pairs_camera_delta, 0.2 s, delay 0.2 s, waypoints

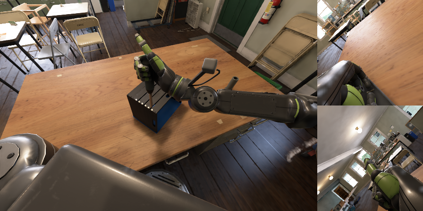R -89 -102 312, -98 6 -17, -13 -88 45, 0, tips 64 95 80, 22 34 63, 5 32 58, -12 29 54, -28 42 70. L -600 223 597, -9 47 88, 52 77 -36, 2, tips 18 -34 106, 18 -59 108, 6 -44 74, -10 -41 66, -21 -39 60. Base. Camera 615, 0 -59 -80

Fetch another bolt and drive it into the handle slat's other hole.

R: position x=-3 y=+10 z=-16 rotation rx=+0.0 ry=+0.1 rz=+0.3 thumb thumb_x=+0 thumb_y=+0 thumb_z=+0 index index_x=+0 index_y=+2 index_z=+0 middle middle_x=+0 middle_y=+4 middle_z=-2 ring ring_x=+0 ring_y=+3 ring_z=-4 little little_x=+0 little_y=+1 little_z=-1 | L: position x=-1 y=+2 z=+2 rotation rx=-0.1 ry=+0.6 rz=+0.3 grip=-1 thumb thumb_x=+0 thumb_y=-1 thumb_z=+0 index index_x=+0 index_y=+0 index_z=+0 middle middle_x=+0 middle_y=+1 middle_z=-1 ring ring_x=+0 ring_y=+0 ring_z=+0 little little_x=+0 little_y=+0 little_z=+0 | base forward=+0 left=+0 turn_left=+0.0
